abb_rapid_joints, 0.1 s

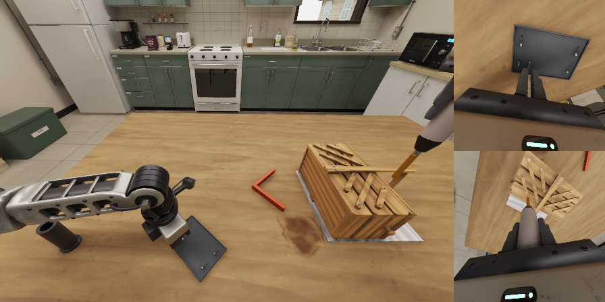R joints 136 68 -108 97 -77 110 -108, 403 -394 352, 9 -9 -99, 71 71 0, 35. L joints 61 46 -81 128 -114 91 36, 315 139 43, 0 -2 -100, -69 -72 2, 7. Torso joints 361. Base. Camera 126 1 486, 78 2 -62, 2 -100 0
T_ROB_R: MoveAbsJ [135.8,67.8,-108.4,96.5,-77.5,110.0,-107.7], vmax, fine, tool0;
T_ROB_R: g_MoveTo 35.4;
T_ROB_L: MoveAbsJ [60.7,46.4,-81.2,127.8,-113.6,90.5,35.7], vmax, fine, tool0;
T_ROB_L: g_MoveTo 7.4;
Set_torso [360.9];
Set_base [0.0,0.0,0.0];

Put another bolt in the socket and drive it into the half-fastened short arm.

T_ROB_R: MoveAbsJ [135.2,68.8,-108.5,97.4,-78.2,109.3,-107.9], vmax, fine, tool0;
T_ROB_R: g_MoveTo 25.8;
T_ROB_L: MoveAbsJ [59.6,45.9,-82.5,126.7,-115.3,90.4,36.1], vmax, fine, tool0;
T_ROB_L: g_MoveTo 8.7;
Set_base [-0.2,0.0,0.0];
